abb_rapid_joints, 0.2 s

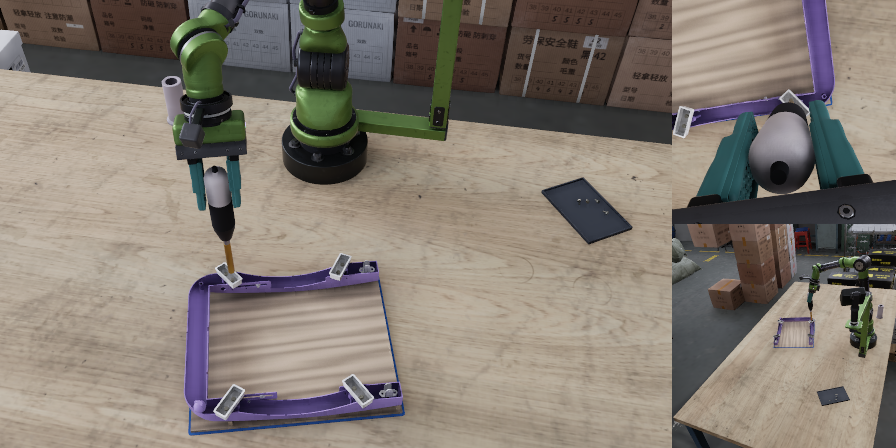R joints -3 3 -20 108 -6 66 122, 387 -76 233, 27 9 -96, 30 -95 -1, 38. Camera 1114 230 961, -69 -13 -71, -18 98 0
MoveAbsJ [-3.1,2.7,-20.0,108.0,-5.5,66.2,121.8], vmax, fine, tool0;
g_MoveTo 38.2;

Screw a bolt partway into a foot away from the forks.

MoveAbsJ [-2.9,3.3,-20.1,109.0,-3.9,63.9,121.5], vmax, fine, tool0;
g_MoveTo 0.2;
